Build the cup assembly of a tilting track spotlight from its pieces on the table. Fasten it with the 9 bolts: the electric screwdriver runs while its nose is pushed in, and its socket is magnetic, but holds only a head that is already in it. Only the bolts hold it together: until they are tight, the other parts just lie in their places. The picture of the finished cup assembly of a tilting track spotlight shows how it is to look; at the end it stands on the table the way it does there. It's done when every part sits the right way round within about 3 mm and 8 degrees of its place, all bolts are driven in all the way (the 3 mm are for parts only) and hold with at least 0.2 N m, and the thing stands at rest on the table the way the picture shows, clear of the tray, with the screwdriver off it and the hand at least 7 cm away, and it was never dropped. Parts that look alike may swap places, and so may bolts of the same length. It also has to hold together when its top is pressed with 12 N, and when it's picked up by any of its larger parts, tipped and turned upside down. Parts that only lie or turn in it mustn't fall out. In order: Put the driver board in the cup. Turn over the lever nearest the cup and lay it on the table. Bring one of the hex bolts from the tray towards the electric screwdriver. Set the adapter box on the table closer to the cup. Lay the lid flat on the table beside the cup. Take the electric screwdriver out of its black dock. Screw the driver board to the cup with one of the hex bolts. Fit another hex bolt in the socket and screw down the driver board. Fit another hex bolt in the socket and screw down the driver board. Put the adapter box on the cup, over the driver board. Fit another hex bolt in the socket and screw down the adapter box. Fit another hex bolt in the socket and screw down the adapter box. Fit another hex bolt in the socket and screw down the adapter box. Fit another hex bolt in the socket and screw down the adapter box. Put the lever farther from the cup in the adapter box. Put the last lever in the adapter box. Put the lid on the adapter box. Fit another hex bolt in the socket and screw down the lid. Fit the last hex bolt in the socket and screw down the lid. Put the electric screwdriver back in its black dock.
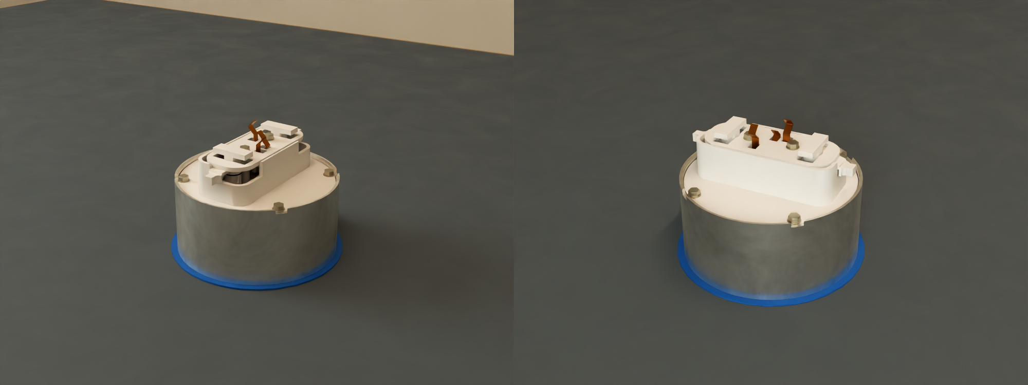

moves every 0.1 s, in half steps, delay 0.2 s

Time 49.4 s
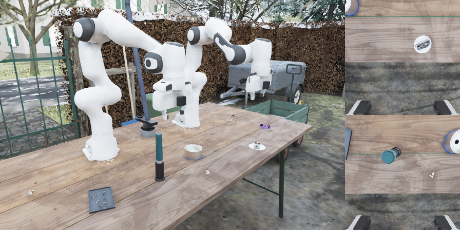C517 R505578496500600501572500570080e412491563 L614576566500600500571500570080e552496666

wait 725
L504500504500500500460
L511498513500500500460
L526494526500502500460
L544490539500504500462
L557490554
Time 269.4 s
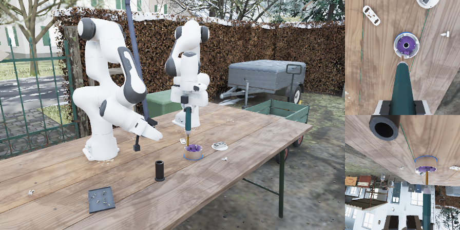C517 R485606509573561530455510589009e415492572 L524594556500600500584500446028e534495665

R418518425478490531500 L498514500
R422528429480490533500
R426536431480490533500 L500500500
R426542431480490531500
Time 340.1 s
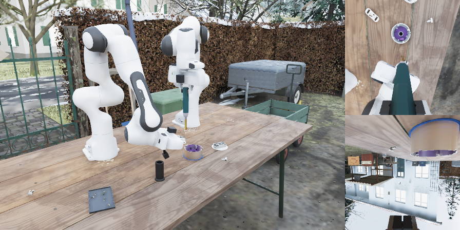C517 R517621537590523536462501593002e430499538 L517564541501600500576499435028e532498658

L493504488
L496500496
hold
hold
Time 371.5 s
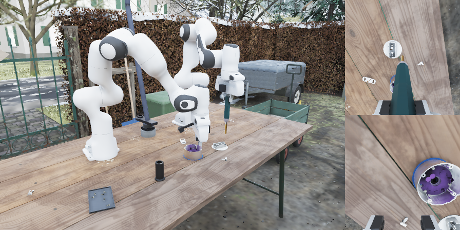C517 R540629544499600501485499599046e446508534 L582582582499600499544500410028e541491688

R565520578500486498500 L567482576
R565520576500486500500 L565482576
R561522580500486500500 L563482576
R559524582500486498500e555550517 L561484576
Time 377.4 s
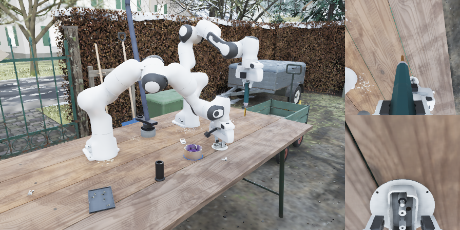C517 R573653590499600500458500591046e481541547 L618573629500600500544500410028e537495713

hold
R500498500500498498460
R500498500500498500460
R500500500500500500460
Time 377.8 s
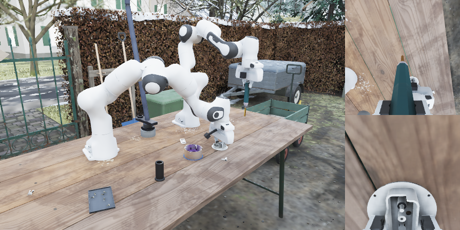C517 R573654590500600500458500591046e481542547 L618573629500600500544500410028e537495713

hold
hold
hold
hold
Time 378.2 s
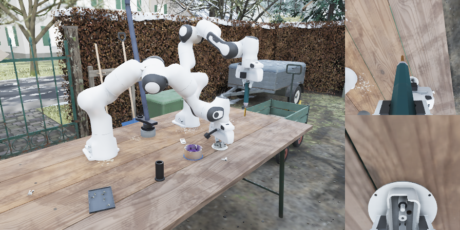C517 R573653590500600500457500590033e481542547 L618573629500600500544500410028e537495713

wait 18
R500498500
R500494500
R498482498500502500500
R494466494500506500500
R489450489500514500500e479464487
R477438483500528500500
R463432476500542500500
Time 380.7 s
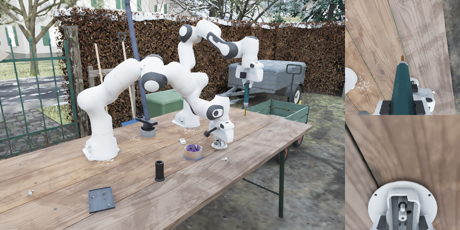C517 R572648589500600500460500592033e478537546 L618573629500600500544500410028e537495713

R450432465502554502500
R437440454502564502500
R431450452500570502500
R431462456500570502500
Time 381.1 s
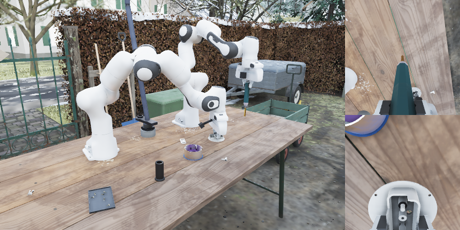C517 R563634582501600500494500600033e467521544 L618573629500600500544500410028e537495713

R433478456502570502500
R433494456502572502500
R430510458500572502500
R432522460500568502500
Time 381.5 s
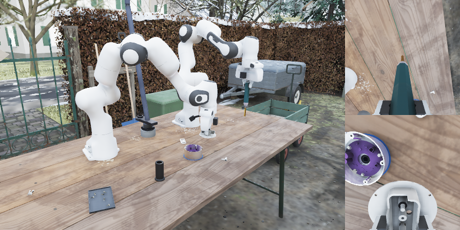C517 R549628573501600501546499589033e454508547 L618573629500600500544500410028e537495713

R440532460500560502500
R452536465500550502500
R466538474500536502500
R479534483500522500500
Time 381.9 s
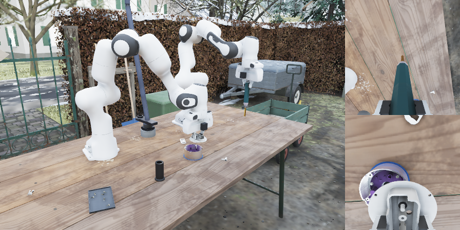C517 R535633564500600500583500556033e449505549 L618573629500600500544500410028e537495713

R489528491
R496518496500502500500
hold
hold
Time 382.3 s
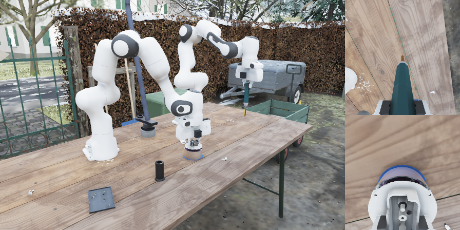C517 R531640560500600501590500544033e452506547 L618573629500600500544500410028e537495713

hold
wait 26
R500504500
R502506500
R500508500
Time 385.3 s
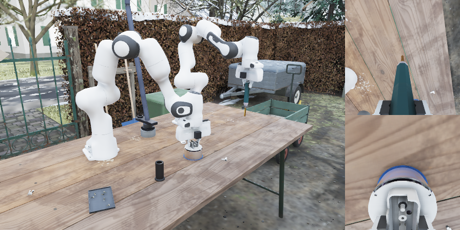C517 R531640560500600501590500544033e452507547 L618573629500600500544500410028e537495713

hold
R498504500
R500504500e502504492
hold
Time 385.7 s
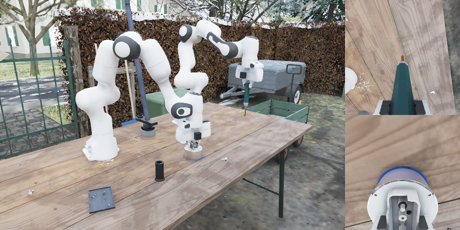C517 R531641560500600501590500544033e453507547 L618573629500600500544500410028e537495713

R500504498
hold
hold
hold
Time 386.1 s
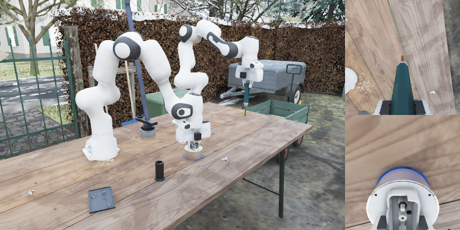C517 R531642560500600501590500544033e453508546 L618573629500600500544500410028e537495713

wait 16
R500502500
R500504500
hold
hold
hold
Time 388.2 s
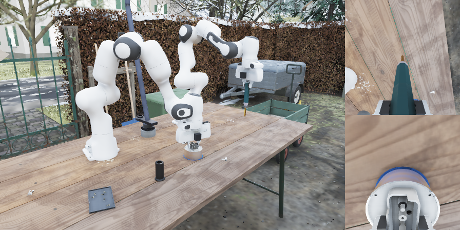C517 R531643560500600500590500544033e453508546 L618573629500600500544500410028e537495713

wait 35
R500502500500500500514 L498498498
R500502500500500500509 L495496490
L489496479500498500500
L480494465500496500500
L469492448500494500500
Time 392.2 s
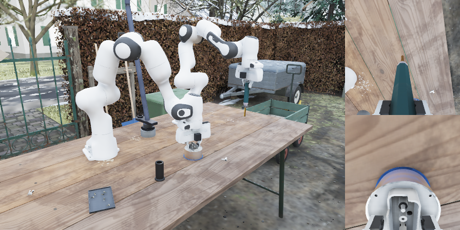C517 R531643560500600500590500544043e454508546 L617572627500600499545500411028e537494712

R500494500 L458490433500492500500
R498488498 L449486425500490500500
R496474494 L443486424500490500500
R495460488500496500467 L438486428500490500500
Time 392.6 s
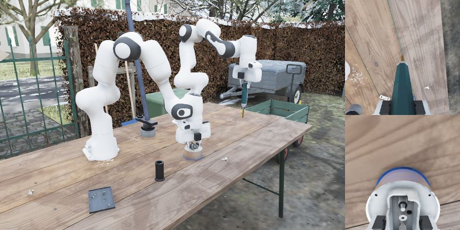C517 R531642560500600500590500544042e453508546 L608571613500600500551500414028e538493707

R490444473500492500500 L436486430500490500500
R483436455500488500500 L436484430498490500500
R472440434500482500500 L432484428498490500500
R459450419500478502500 L428482427500490500500
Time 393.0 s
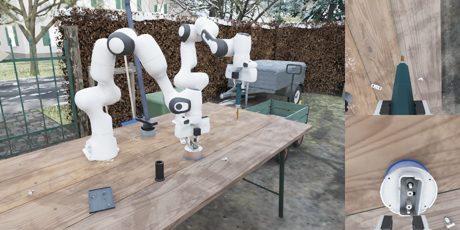C517 R529631554501600500587499549011e443501549 L595568598500600500558500418028e538492701

R453456411500476502500 L426484431500490500500
R453458409500474502500 L426482435498490500500
R451462411500472502500 L421484441498488500500
R449466413500472502500 L415486445500488500500
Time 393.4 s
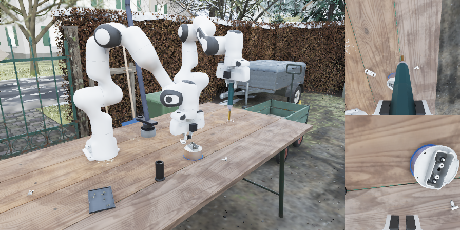C517 R520621536500600501576499564008e431495554 L579565583500600500564500423028e538491694

R445472414500472500500 L413486447500488500500
R441480414498474500500 L413486451500490500500
R437490414498474502500 L416486459500490500500
R435496414498472502500 L422488469500490502500
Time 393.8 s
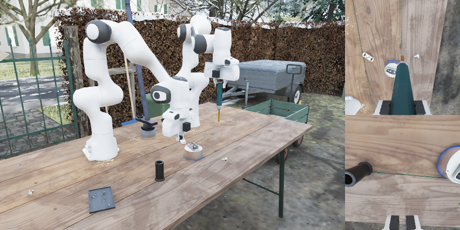C517 R508615518501600501561499579008e424493559 L561562571500600500571500430028e537491687

R431500414500472502500 L433490474498492502500
R431500416500472500500 L449492477498494500500
R429506418500472500500 L471494486
R427512419498472500500
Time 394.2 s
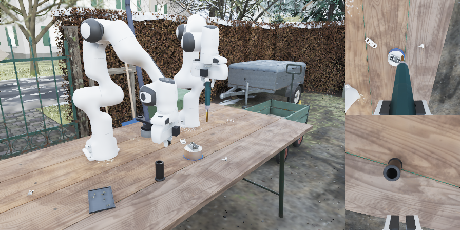C517 R494614499500600501542499591008e420493558 L546560565500600499576499435028e536491683

R425522423498474502500
R424528429498474502500
R426534431498474500500
R426538433500474500500
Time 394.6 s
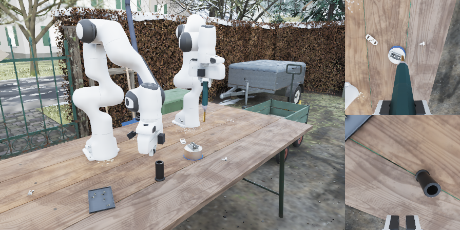C517 R478618483500600501521499598008e419493551 L545560564500600499576499435028e536491683

R426542437500474502500
R425546441498476500500
R423552443498476500500
R421554445498476500500
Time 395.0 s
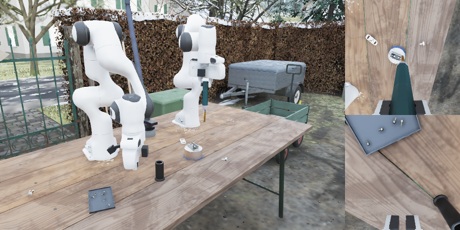C517 R462627469500600501501499600008e419496540 L545560564500600499576499435028e536491683

R425554447500478500500
R429554450500480500500e482530433
R438556458498482500500
R450558471498486500500
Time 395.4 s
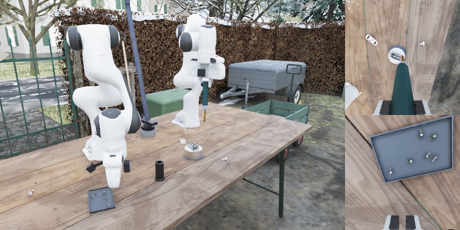C517 R446639457500600501484499599008e417501526 L545560564500600499576499435028e536491683

R467552482498490500500
R479544489500494500500
R493532492
R500522496
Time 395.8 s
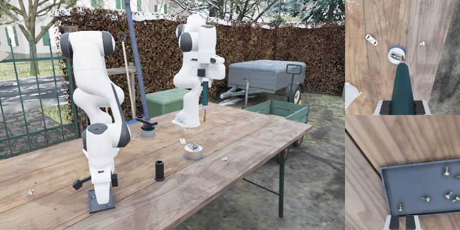C517 R438650453500600501475499597008e415508516 L545560564500600499576499435028e536491683

R502510498
hold
R500500500
hold
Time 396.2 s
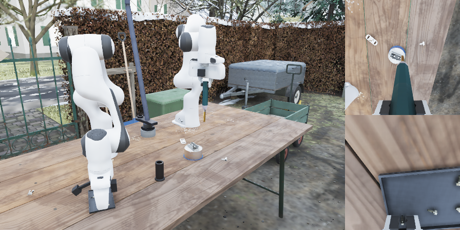C517 R438653452500600501475499597008e415510513 L545560564500600499576499435028e536491683

hold
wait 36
R500504498500496500500
R502508498500492500500
R502510500
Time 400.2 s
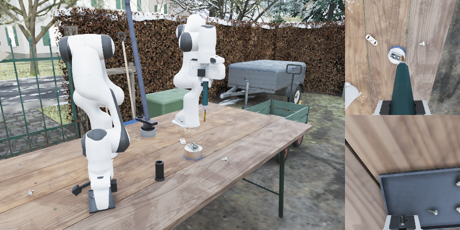C517 R438653452500600501474500597008e416510513 L545560564500600499576499435028e536491683

R500506500
R498506500
hold
R500504500
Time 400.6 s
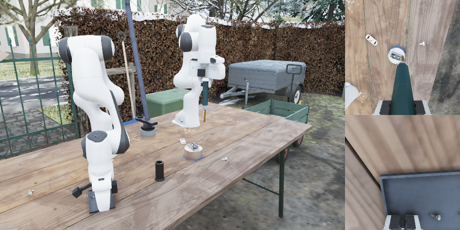C517 R438655452500600501472499596008e416511511 L545560564500600499576499435028e536491683

hold
hold
hold
hold
